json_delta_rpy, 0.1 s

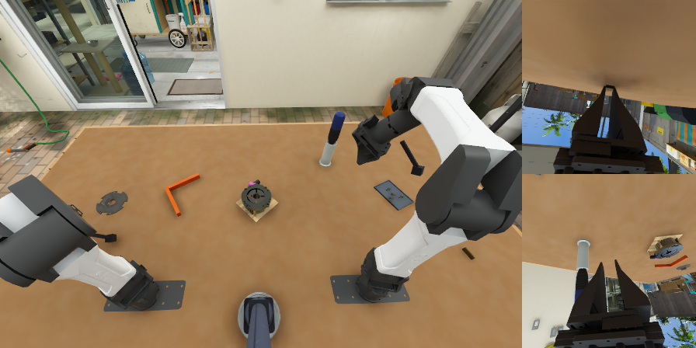R 371 -324 941, 31 39 -87, -78 63 0, 20. L 188 587 773, -4 75 -66, -100 -6 -1, 12. Camera -82 -2 1403, 66 -2 -75, -3 -100 0

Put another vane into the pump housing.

{"left": {"position": {"x": 0.3, "y": -1.1, "z": 1.2}, "rotation": {"roll": -0.2, "pitch": 0.0, "yaw": -0.1}, "grip": 0.14}}
